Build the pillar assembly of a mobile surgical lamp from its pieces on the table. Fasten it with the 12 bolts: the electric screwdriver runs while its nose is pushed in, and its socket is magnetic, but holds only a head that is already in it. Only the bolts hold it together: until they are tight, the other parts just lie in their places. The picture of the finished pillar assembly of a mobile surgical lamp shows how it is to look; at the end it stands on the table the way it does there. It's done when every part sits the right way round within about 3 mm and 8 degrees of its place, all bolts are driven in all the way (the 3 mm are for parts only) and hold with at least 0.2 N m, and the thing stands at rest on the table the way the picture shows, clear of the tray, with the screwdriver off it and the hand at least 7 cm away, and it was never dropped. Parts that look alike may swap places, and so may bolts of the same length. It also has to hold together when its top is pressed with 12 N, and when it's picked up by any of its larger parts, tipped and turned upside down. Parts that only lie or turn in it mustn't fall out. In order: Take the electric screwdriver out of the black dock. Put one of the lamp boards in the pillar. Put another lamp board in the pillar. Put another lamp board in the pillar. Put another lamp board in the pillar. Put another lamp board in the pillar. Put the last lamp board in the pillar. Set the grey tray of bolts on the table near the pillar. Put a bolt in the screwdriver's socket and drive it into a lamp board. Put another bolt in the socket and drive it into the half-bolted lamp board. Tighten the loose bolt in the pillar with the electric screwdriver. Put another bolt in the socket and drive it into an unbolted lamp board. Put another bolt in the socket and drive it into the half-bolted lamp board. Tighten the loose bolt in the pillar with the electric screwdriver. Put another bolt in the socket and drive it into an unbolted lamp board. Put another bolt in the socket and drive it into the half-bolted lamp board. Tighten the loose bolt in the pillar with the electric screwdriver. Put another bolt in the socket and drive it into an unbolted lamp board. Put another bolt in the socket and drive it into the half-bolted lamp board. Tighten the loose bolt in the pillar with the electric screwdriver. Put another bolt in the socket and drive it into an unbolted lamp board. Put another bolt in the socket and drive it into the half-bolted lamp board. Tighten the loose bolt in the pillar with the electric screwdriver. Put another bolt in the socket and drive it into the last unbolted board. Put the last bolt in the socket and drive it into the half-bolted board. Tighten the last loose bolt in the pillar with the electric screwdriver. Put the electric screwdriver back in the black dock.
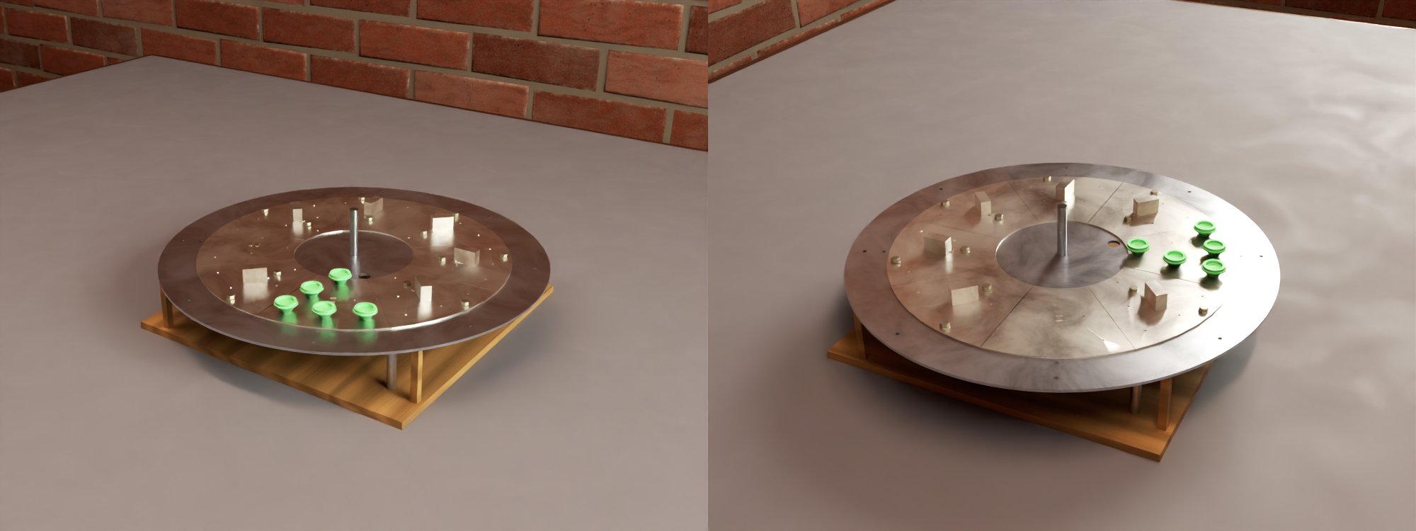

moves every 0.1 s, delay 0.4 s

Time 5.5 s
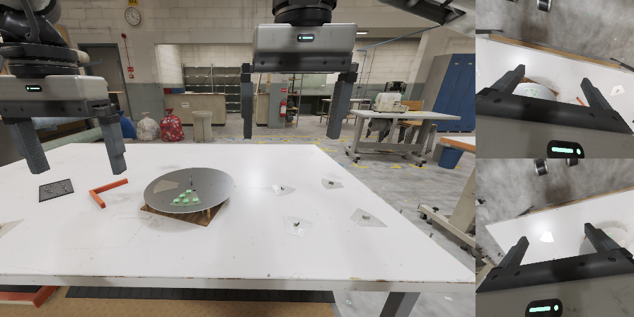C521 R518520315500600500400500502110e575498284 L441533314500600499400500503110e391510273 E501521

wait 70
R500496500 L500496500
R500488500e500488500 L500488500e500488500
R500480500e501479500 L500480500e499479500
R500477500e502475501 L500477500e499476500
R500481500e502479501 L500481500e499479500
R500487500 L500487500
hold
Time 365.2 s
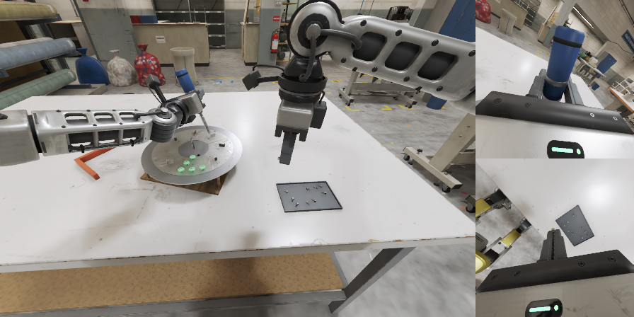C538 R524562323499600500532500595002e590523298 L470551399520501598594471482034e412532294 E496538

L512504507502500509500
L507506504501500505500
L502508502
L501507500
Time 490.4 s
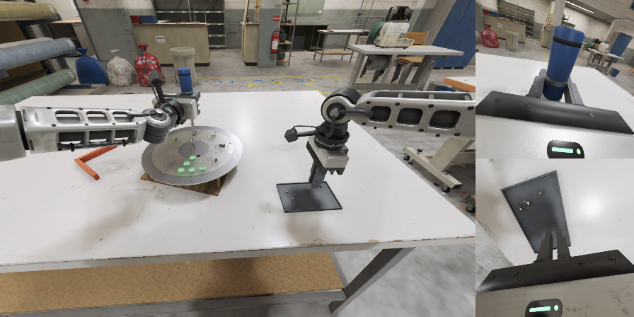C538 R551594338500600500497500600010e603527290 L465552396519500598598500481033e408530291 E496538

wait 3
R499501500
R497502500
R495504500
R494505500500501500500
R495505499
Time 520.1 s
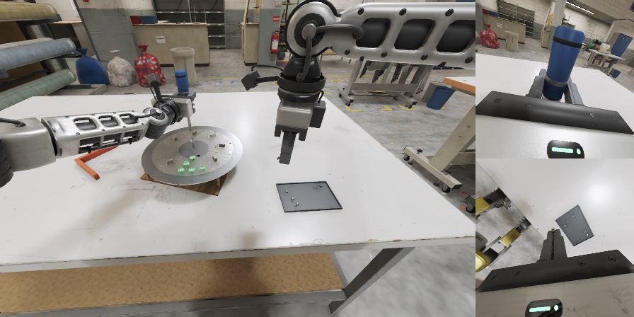C538 R523562323500600500531500595002e590509294 L459556408519500598598499481033e413538294 E496538

hold
hold
hold
hold
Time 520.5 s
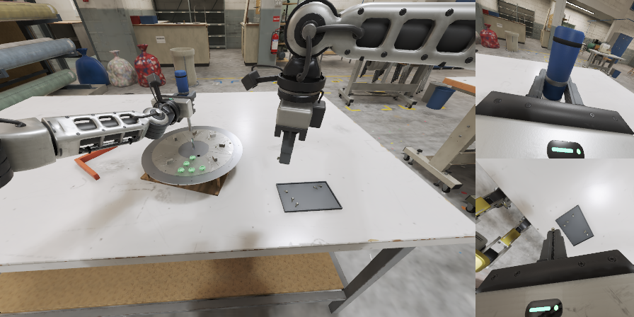C538 R523562323500600500531500595002e590509294 L459556408519500598598499481033e413538294 E496538

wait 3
L500505500
L500504500
L500503500
L500502500
L500501500
L500501500
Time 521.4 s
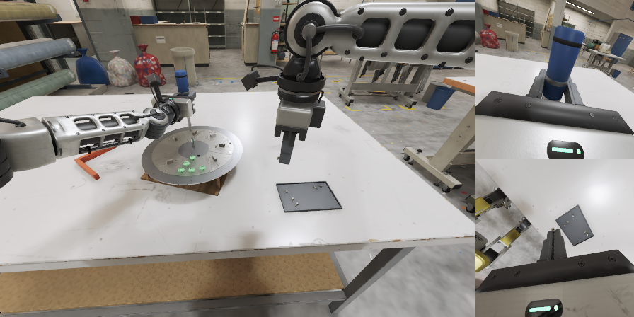C538 R523562323500600500531500595002e590509294 L459556408519500598598499481033e413538294 E496538

L500501500
hold
hold
hold
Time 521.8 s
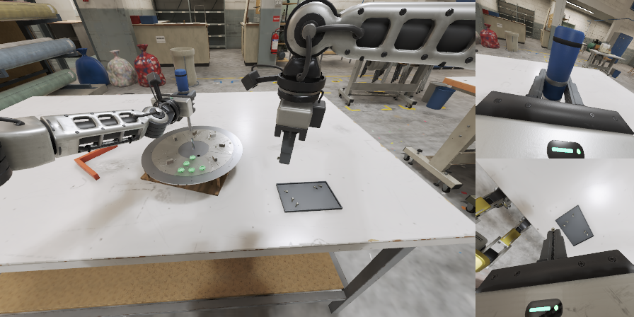C538 R524562323500600500531500595002e590509294 L459556408519500598598500481033e413537294 E496538

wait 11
L499501500499500499500
L497501501499500498500
L495501501499500496500
L493502502499500494500
L492502502498500493500
L491502503498500493500
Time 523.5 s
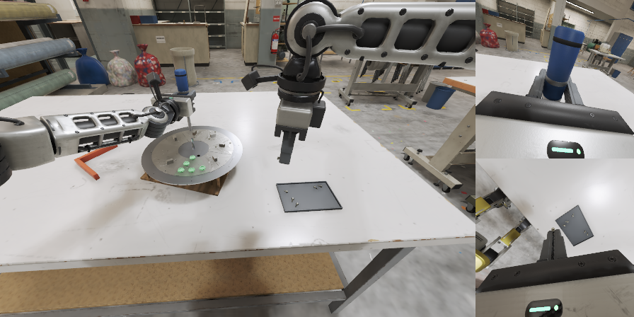C538 R524562323500600500531500595002e590509294 L458556408520500598598498480033e412538294 E496538

L491503503498500492500e498503499
L490503503499500491500
L490503503499500491500
L490503503499499491500
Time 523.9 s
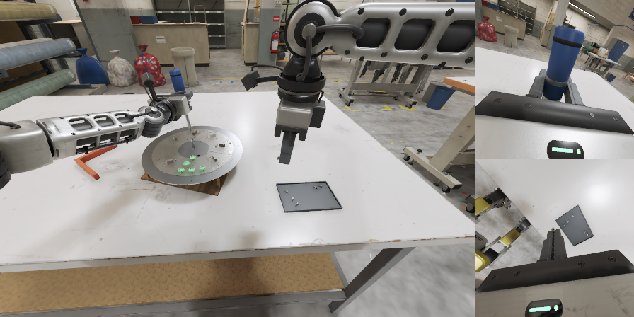C538 R523562323500600500531500595002e590509294 L455556409520501598597488481033e411539293 E496538

L491503502499499492500
L491503502499500492500
L493504502499500493500
L494503502499500494500
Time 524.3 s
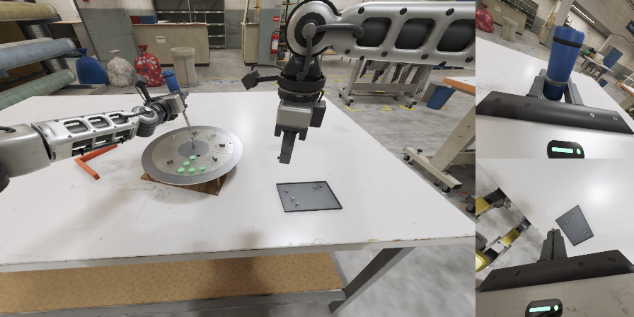C538 R524561323500600500531500595002e590509294 L451557410520501598595475481033e410541293 E496538

L497501501500500496500
L498499500
L500493500
L500486501500500500500
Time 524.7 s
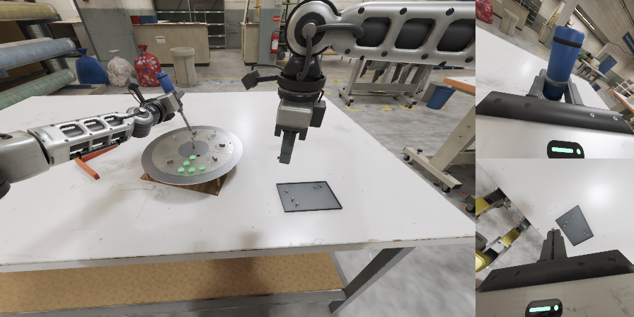C538 R524561323500600500531500595002e590509294 L448558411520501598592464482033e409544292 E496538

L501477499500500498500
L503474494500500497500
L507477487499500495500
L512483478498501492500
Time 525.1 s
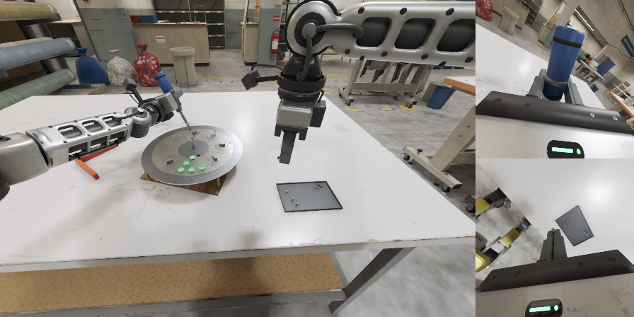C538 R524561323500600500531500595002e590509294 L448556411520501598591463482033e408543291 E496538

L517491469497502488500
L521497462496502485500
L523501458496502483500e482500487
L524502456496502482500
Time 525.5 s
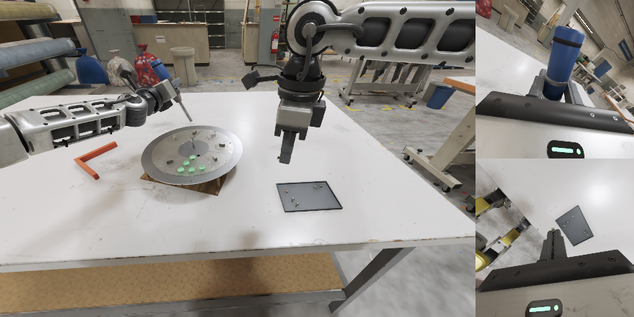C538 R523561323500600500531500595002e590509294 L450547405520501598588455482033e404535289 E496538

L524503456496503482500
L523503457495503482500
L523502458495502482500
L525501458496502482500
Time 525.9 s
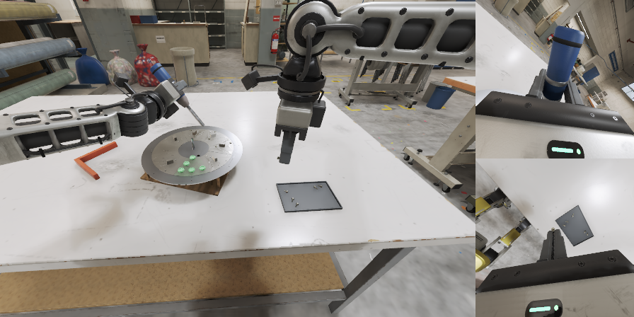C538 R523562323500600500531500595002e590509294 L459547388523502597574435484033e396536284 E496538

L525502457496502482500e498512496
L524501456496503482500
L524500458496503483500
L524503461496502485500e506515504
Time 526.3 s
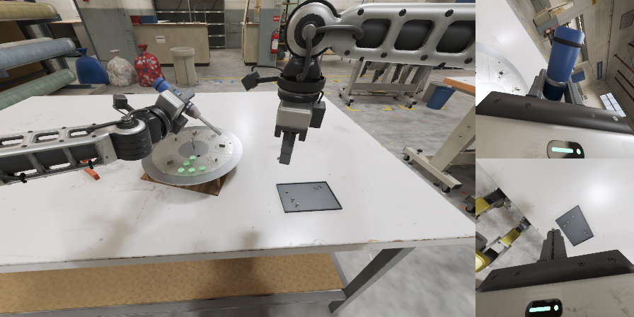C538 R524562323500600500531500595002e590509294 L469549369526503596554417487033e393541280 E496538

L524502467498501487500
L523502474499501490500
L521501482499501494500
L519503489
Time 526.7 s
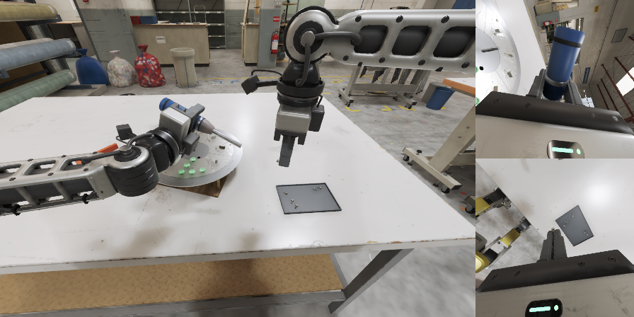C538 R524563323500600500531500595002e590510294 L479551351530502595533406492033e393547280 E496538

L515502495
L510502498
L506501499
hold
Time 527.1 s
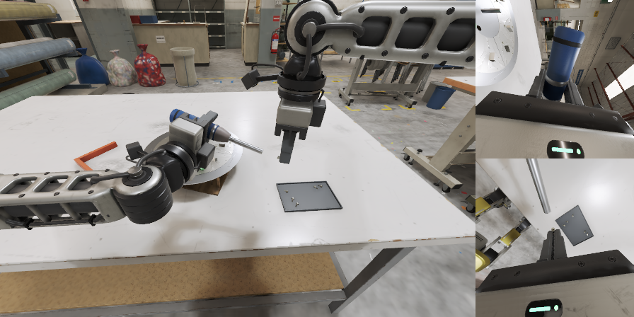C538 R524561323500600500531500595002e590509294 L488551343531501595524403493033e399551284 E496538

hold
hold
hold
hold
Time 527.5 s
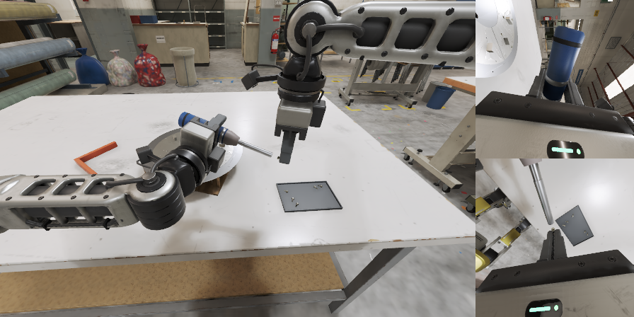C538 R524561323500600500531500595002e590509294 L491552342531501595524403493033e402552285 E496538

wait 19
R498499501
R496498501
R495497501
R495497501
R495498502
R496499501
R497499500
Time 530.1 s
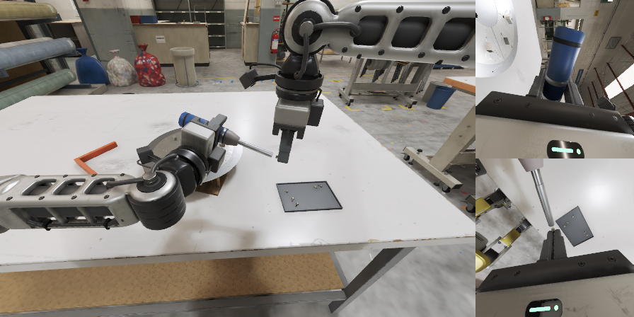C538 R522561323500600500531500595002e588509295 L491552342531501595524403493033e402552285 E496538

R496499501
R496498501
R495498501
R495498501
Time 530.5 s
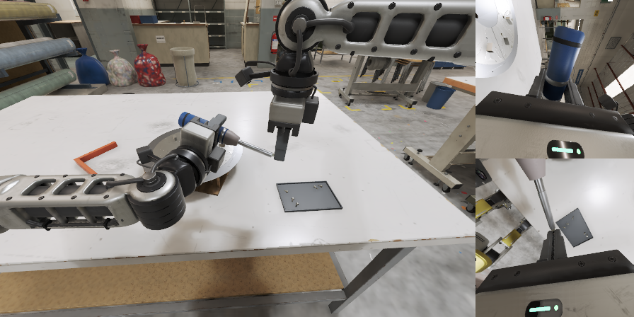C538 R521560324500600500531500595002e587508295 L490552342531501595524403493033e401552285 E496538

R494498502
R495498502501500502500 L503500498
hold
hold
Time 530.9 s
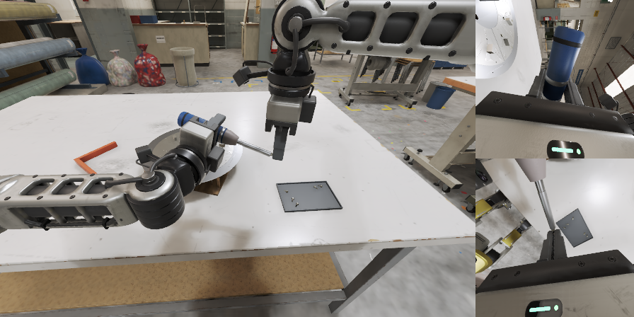C538 R520560324501600499531500595002e586508296 L490552343531501595524403493033e401552285 E496538

R498498500
R500500500
R502501499
R502501499
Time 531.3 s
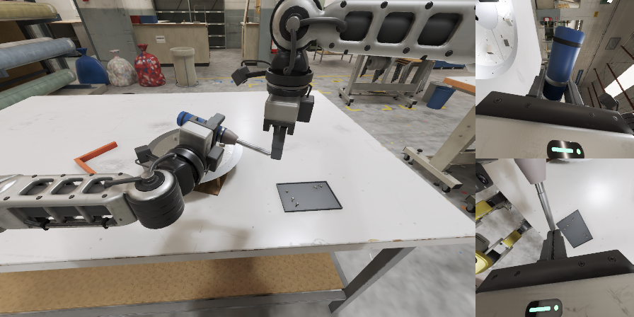C538 R519560325500600500531500595002e585508296 L490552343531501595524403493033e401552285 E496538

R502500500
R501500500
hold
hold
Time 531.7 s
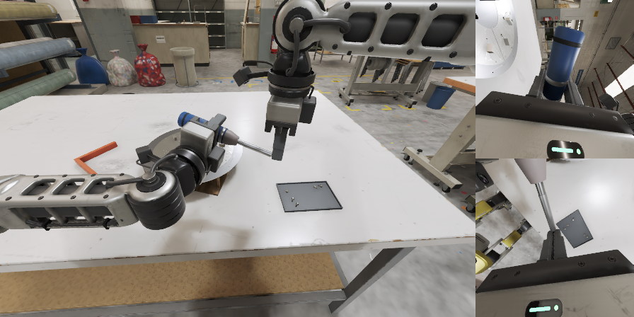C538 R520560324499600500531500595002e587509295 L490552342531501595524403493033e402552285 E496538

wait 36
R500500500500500500516
hold
hold
hold
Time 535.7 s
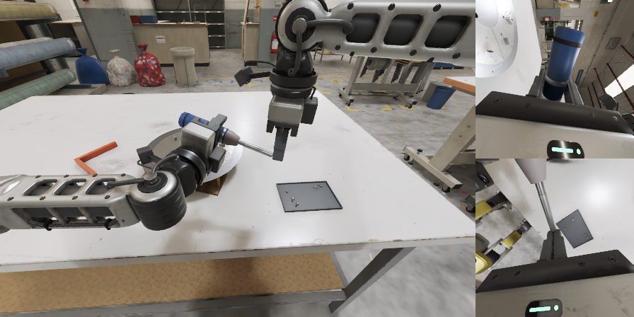C538 R520560324499600500531500595002e587509295 L491552342531501595524403493033e402552286 E496538

hold
hold
hold
R501500500
R502500499 L499499500
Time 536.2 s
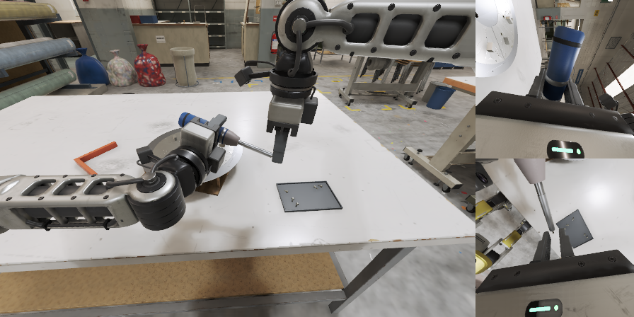C538 R520560324499600500531500595018e587509295 L491552342531501595524403493033e402552285 E496538

R504502499500502500500 L497498502
R506504498500505500492 L496497504501500502500
R509510498500511500500 L495496507503500507500e496488500
R511515499500519500500 L496495509504500513500
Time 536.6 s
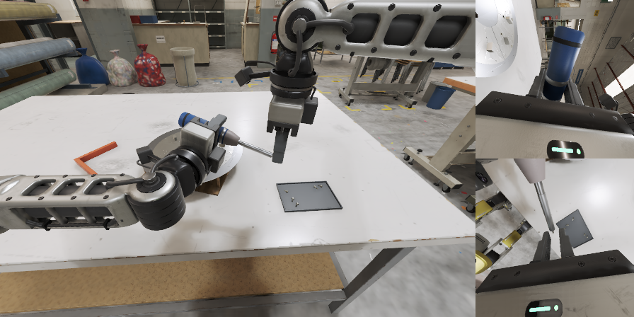C538 R521560324499600500531500595018e587509295 L490552342531501595524403493033e401552285 E496538

R512520500500528499500 L498493512506500520500
R510524502500535500500 L501492515508500525500
R510526503500539500500e506504499 L504492517509500529500
R509527503499541500500 L506492517510500530500
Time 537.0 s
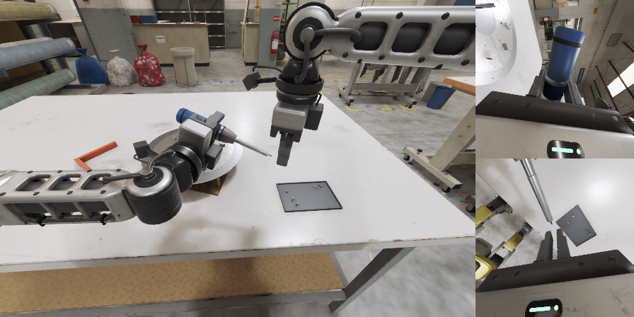C538 R524564324499600500546500589010e591510294 L489550345531501595533406490033e400548285 E496538

R509527503500541500500 L505491517510500530500
R510529503500542500500 L505492517510500531500
R510528503500542500500 L506491517510500531500
R509527503500541500500e502506500 L506492517510501530500e512473505
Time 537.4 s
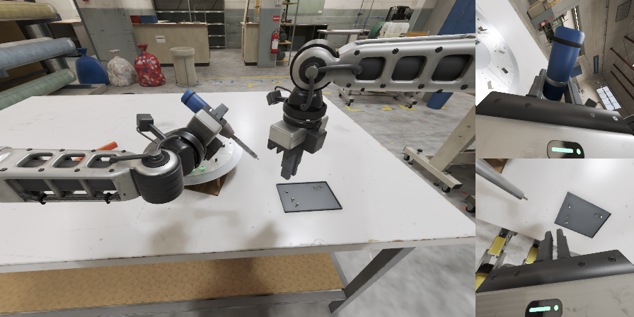C538 R528576325500600500586500551010e593513293 L490548352531501595567429478033e402539288 E496538

R508524502500537500500 L504495516509501527500
R507519502500531500500 L503500513507500523500
R505513501500522500500 L503507509505500517500
R503508502500514500500 L502513506504500511500
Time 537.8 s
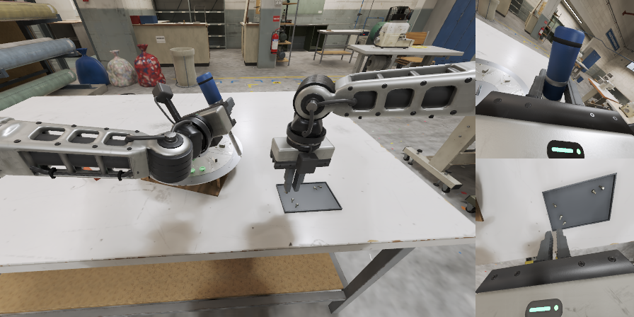C538 R532588326500600500600500493010e595517294 L492545359532500595591470470033e407528291 E496538

R502504501 L501516503502500506500
L500516500
R500500499500500500500 L499511499
L500507499
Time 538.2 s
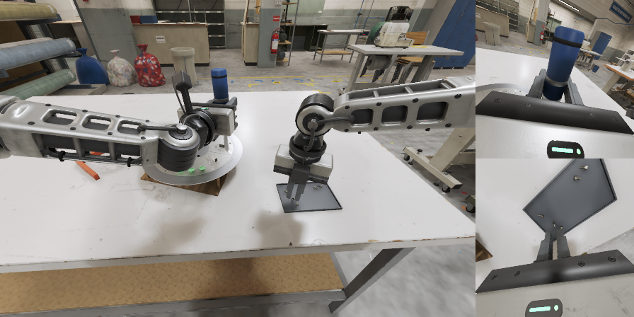C538 R535594327500600500591500459010e596519294 L494547364532500595595498468033e410524292 E496538

L500502500
hold
hold
hold
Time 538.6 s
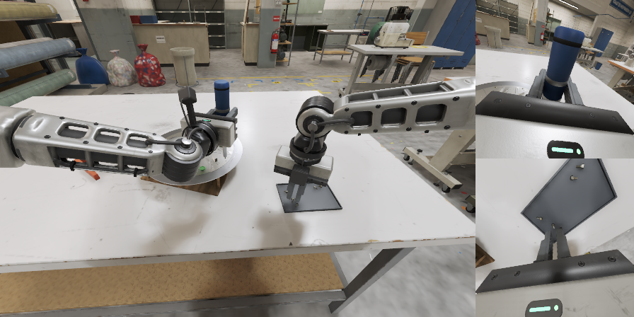C538 R535594327500600500591500458010e596519294 L494552364532501595595500468033e411527293 E496538

L500499500
hold
hold
hold
hold
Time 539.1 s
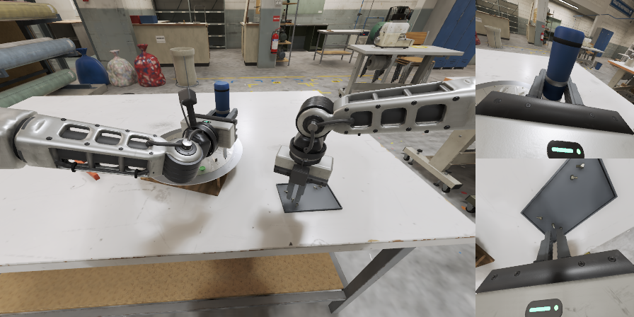C538 R535594327500600500591500458010e596519294 L494553364532501595595500468033e411528293 E496538

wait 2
R500500501
R501501502
R501503503
R502504505
R503505506
R504505506
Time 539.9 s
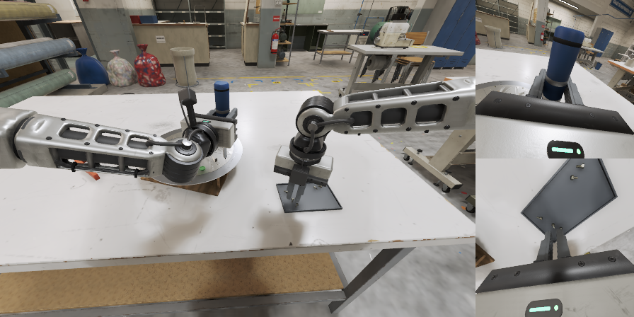C538 R535594327500600500591500458010e596519294 L494553364532501595595500468033e411527293 E496538

R503505504
R502504503
R501503501
R500504501
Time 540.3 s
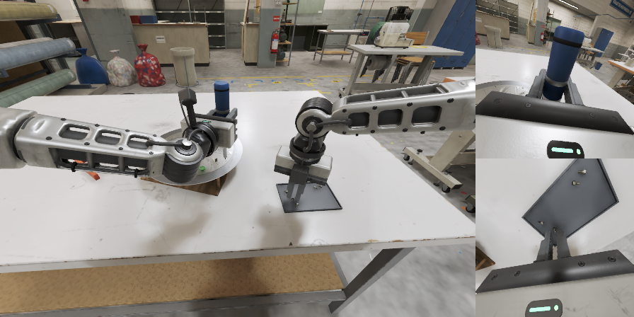C538 R536596329500600500591500458010e595520294 L494553364532501595595500468033e411527293 E496538

R500505500
R500504500
R500503500
R500503500
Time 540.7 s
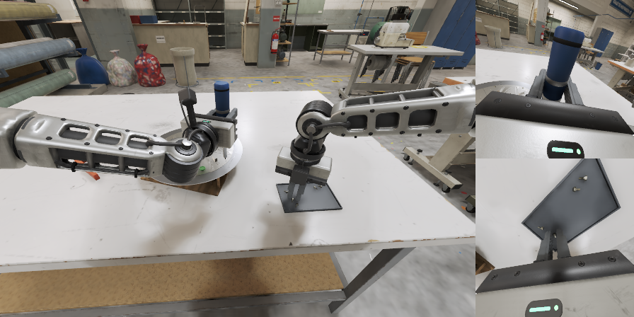C538 R537598330500600500591500458010e595521294 L494553364532501595595500468033e411527293 E496538

hold
R499501499
hold
hold
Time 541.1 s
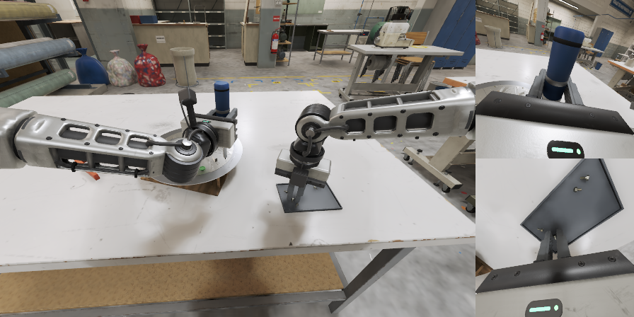C538 R537600330500600500591500458010e595522295 L494553364532501595595500468033e411527293 E496538

hold
hold
R500501500500500500497
hold
hold
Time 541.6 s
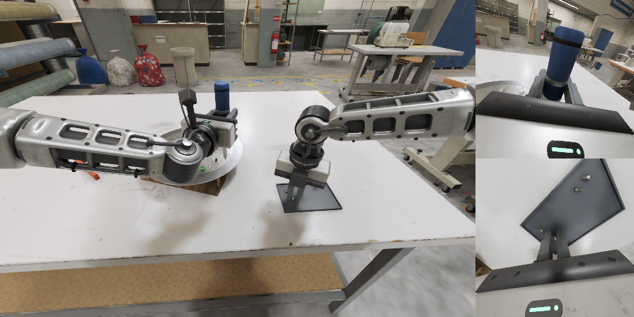C538 R536600330500600500591500458010e595522295 L494553364532501595595500468033e411527293 E496538

hold
hold
hold
hold
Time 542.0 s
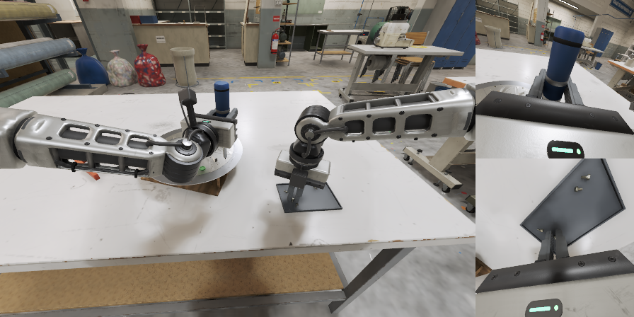C538 R536600330500600500591500458007e595522295 L494553364532501595595500468033e411527293 E496538

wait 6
R500500500
R500498500
R502496501
R505494503
R508495505
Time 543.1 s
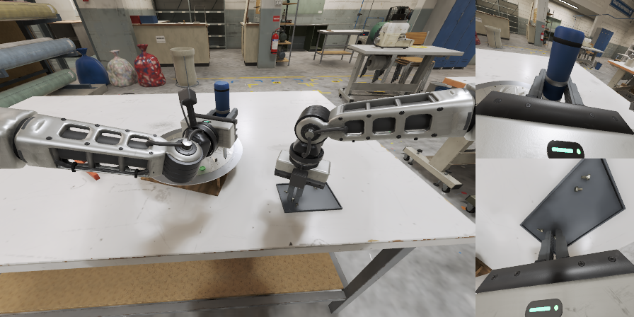C538 R536600330500600500591500458007e595522295 L494553364532501595595500468033e411528293 E496538

R509498507
R508500506
R506503505
R504504503
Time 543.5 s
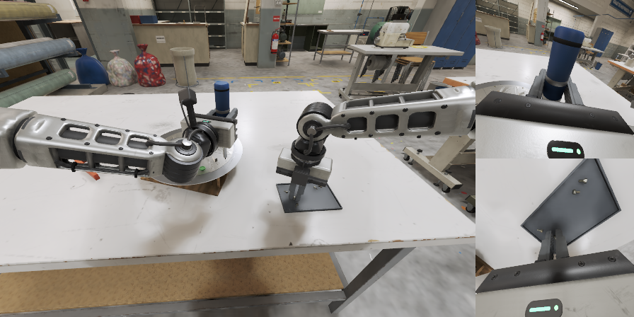C538 R538598331500600500591500458007e596522294 L494553364532501595595500468033e411527293 E496538

R502504501500500500505
R500503500
hold
hold
